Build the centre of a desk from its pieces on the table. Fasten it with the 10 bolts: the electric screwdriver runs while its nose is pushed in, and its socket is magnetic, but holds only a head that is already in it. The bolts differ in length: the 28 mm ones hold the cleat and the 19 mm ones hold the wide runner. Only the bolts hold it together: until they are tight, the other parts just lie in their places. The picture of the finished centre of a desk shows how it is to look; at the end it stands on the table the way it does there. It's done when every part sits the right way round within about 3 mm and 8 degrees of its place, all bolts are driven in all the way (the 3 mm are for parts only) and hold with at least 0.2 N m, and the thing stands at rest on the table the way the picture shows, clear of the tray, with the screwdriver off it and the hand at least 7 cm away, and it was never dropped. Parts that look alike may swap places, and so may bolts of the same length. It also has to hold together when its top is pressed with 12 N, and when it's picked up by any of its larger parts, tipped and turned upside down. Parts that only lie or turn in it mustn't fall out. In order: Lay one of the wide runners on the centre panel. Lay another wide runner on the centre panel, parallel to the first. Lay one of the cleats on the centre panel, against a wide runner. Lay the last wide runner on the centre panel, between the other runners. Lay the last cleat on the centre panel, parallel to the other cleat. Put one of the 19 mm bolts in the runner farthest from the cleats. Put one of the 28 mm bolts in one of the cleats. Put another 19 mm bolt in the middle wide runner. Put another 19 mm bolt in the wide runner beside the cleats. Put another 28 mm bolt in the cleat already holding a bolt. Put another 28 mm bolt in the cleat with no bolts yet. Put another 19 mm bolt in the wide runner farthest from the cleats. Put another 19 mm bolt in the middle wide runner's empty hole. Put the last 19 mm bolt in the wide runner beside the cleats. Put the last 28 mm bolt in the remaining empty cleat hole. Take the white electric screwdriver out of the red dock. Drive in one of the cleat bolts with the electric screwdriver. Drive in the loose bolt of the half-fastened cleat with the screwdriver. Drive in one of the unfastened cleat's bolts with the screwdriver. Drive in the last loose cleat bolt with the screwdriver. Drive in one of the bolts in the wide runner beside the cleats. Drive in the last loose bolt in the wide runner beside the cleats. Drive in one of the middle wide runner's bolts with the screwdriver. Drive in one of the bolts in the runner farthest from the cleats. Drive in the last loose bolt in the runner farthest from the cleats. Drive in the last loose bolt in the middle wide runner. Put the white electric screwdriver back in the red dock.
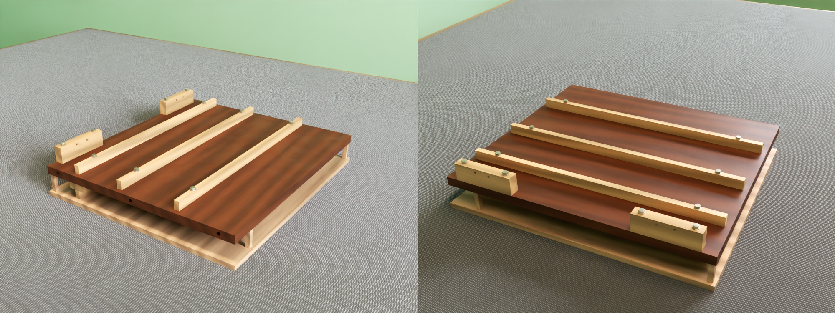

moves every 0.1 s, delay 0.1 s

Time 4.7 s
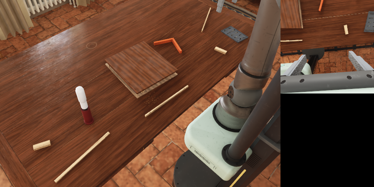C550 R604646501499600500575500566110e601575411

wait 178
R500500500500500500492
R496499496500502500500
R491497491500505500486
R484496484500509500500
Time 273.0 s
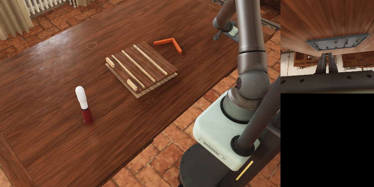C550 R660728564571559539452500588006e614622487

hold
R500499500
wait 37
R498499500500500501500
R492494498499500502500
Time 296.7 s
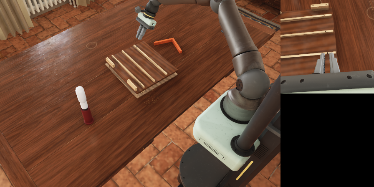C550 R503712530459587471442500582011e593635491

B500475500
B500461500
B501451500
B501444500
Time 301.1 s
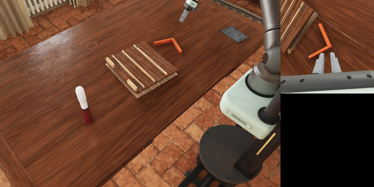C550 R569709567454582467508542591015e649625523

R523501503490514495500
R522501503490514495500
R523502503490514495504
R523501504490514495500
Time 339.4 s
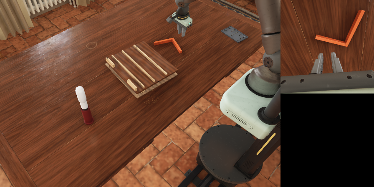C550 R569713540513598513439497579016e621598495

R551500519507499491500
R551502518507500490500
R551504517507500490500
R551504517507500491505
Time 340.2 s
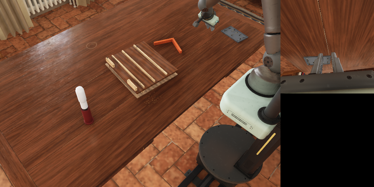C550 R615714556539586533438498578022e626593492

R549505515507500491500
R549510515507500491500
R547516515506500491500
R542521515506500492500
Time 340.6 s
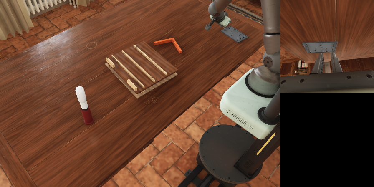C550 R637717563550576542437499578019e627596495

R534524513505500494500
R525524509504500495500
R516522506e498519519
R509518504501500498500
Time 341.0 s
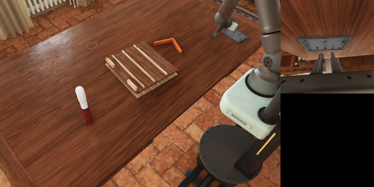C550 R653727569558567547437500578019e624605504

R504512503
R500507501
hold
hold
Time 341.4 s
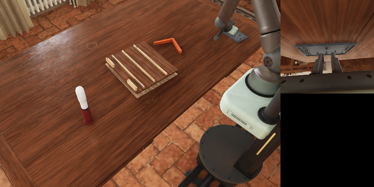C550 R656733570559566547437500578019e624610509

hold
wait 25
R500500500500500500496
R500502501
R501504502
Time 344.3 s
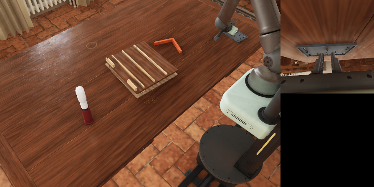C550 R656733570559566547437500578015e624610509

R501505501
R500505501
R499504501
R499504500
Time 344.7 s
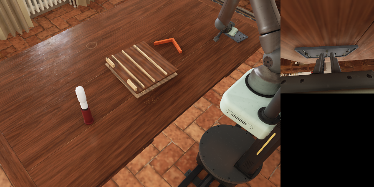C550 R656735570559566547437500578015e623612510

R500503499
R500502500
hold
hold
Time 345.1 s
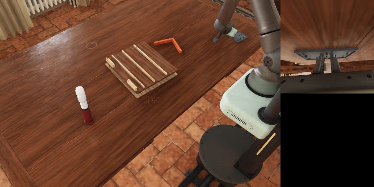C550 R656736570559566547437500578015e623613511

R500500500500500500486
hold
hold
hold
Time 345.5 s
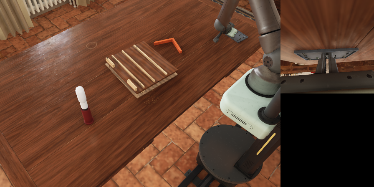C550 R656736570559566547437500578006e623613511

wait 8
R500499500
R500495500
R500489500
R501483500
R501481499
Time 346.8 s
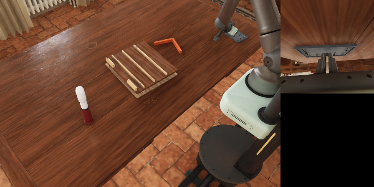C550 R656733570559566547437500578006e623611509

R500486499
R499493500
R500497501
hold
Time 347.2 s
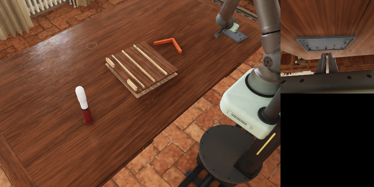C550 R656728570559566547437500578006e625606506

R500500500
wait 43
R498499500500500501500
R492495498499500502500
R485491495498500503500
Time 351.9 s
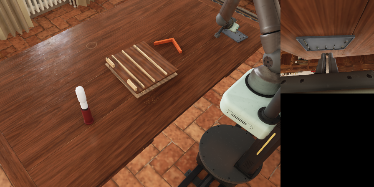C550 R655727570558566547437500578006e625605505

R476486491496500505500
R468482489495500506500
R460480488494500508500
R455482487493500509500
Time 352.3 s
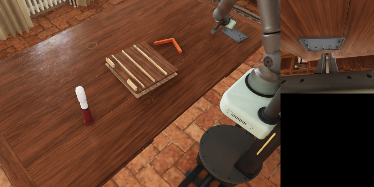C550 R645721567553572544437500578006e625599499

R455487485493501509500
R454492484493501509500
R451496484492500510500e505497496
R451497483492500510500
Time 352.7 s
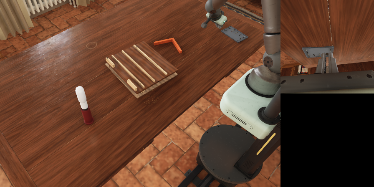C550 R622715560541584535437499578006e627594492

R451498483492501510500
R450499483492500510500
R450500483492500510500
R450498484492501510500
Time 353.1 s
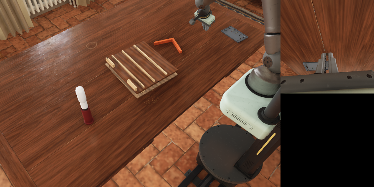C550 R599714552528593524438498578006e626594493

R448497485492501511500
R448497486492500511500
R449497486493500510500
R449498484492500510500
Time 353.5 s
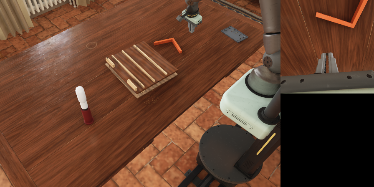C550 R576712546512598512439498579006e624598496

R450498482492500510500
R451497481492501510500e493512512
R449497481492501510500
R448498483492500510500
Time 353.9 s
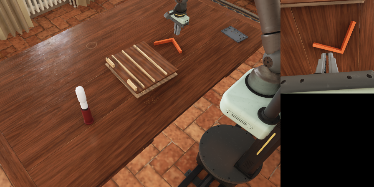C550 R556711539499600502440498580006e621602500

R448498483493500510500
R449497484493501511500
R448497484492501511500
R448497484492500510500
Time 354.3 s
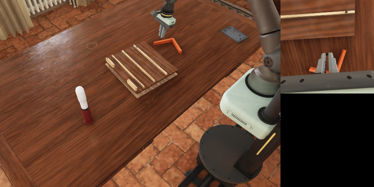C550 R533710532484598491441498580006e615609504

R450498483492500510500
R451499483492501510500
R450499482492501510500
R451500482493500510500
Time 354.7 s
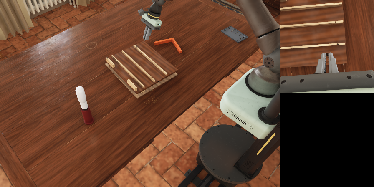C550 R510709524469593479441499581006e606620508

R455505484493500509500
R462510488494501508500
R472515492496501507500
R481516495497500505500
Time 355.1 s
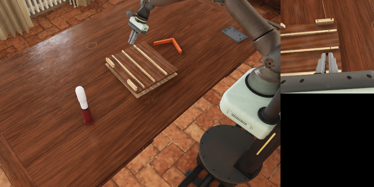C550 R490711518458585469442500581006e597632509

R489518499
R496517501
R500513501
R501508500
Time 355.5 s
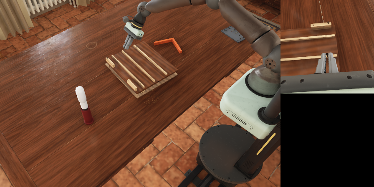C550 R484719517454582467442500581006e593641510

R501505500
hold
hold
hold
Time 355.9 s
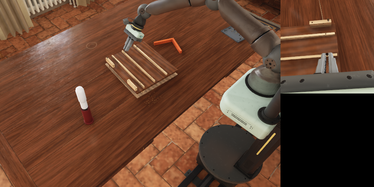C550 R484721517454582467442500581006e593642510

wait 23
R500501500
R500502500
R500503500
hold
hold
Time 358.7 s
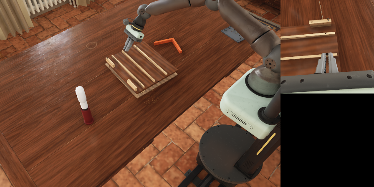C550 R484722517454582467442500581006e593642510

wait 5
R500501500
R500503500
R501505500
hold
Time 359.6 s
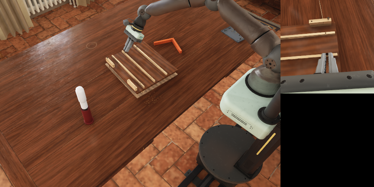C550 R484723517454582467442500581006e593642511

R500501500
R499500500
R499501500
R500503500
